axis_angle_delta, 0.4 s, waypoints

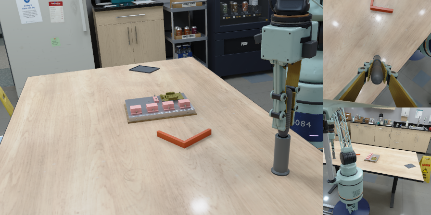R 611 -38 160, 0 0 -100, -93 37 0, 31. Base. Camera 1488 57 550, -83 -42 -38, -43 90 -6

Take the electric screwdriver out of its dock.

position: 0.0 0.0 8.0; rotation: 0.60 -0.55 0.58 0.9; gripper: 0.0
base: -0.1 0.0 0.0
